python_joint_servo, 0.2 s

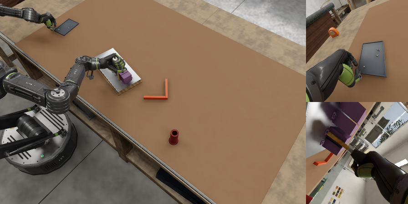R joints 74 77 -94 112 -8 -79 15, 500 -543 915, 17 -98 -8, 98 18 -7, 0, tips 36 65 102, 20 36 70, 5 35 70, -9 31 65, -22 30 62. L joints 67 40 -81 106 31 -88 108, 543 172 779, 16 -14 -98, -79 -61 -4, 1, tips 18 -35 107, 18 -58 108, 6 -43 74, -10 -41 66, -22 -39 59. Torso joints 310. Base. Camera -36 -1171 1863, 42 35 -84, 64 -77 0
right.servo_j([1.286, 1.337, -1.632, 1.951, -0.143, -1.371, 0.270])
right.gripper.move(0.000)
right.move_thumb(0.036, 0.065, 0.102)
right.move_index(0.020, 0.036, 0.070)
right.move_middle(0.005, 0.035, 0.070)
right.move_ring(-0.009, 0.031, 0.065)
right.move_little(-0.022, 0.030, 0.062)
left.servo_j([1.176, 0.690, -1.412, 1.847, 0.539, -1.538, 1.877])
left.gripper.move(0.001)
left.move_thumb(0.018, -0.035, 0.107)
left.move_index(0.018, -0.058, 0.108)
left.move_middle(0.006, -0.043, 0.074)
left.move_ring(-0.010, -0.041, 0.066)
left.move_little(-0.022, -0.039, 0.059)
torso.move(0.310)
base.move(0.000, 0.000, 0.000)

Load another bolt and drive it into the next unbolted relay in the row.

right.servo_j([1.275, 1.329, -1.639, 1.941, -0.158, -1.374, 0.276])
right.move_thumb(0.034, 0.070, 0.099)
right.move_index(0.021, 0.043, 0.056)
right.move_middle(0.005, 0.043, 0.059)
right.move_ring(-0.011, 0.042, 0.055)
right.move_little(-0.020, 0.040, 0.050)
left.servo_j([1.177, 0.689, -1.412, 1.846, 0.540, -1.538, 1.877])
left.move_index(0.018, -0.059, 0.108)
left.move_little(-0.021, -0.039, 0.059)
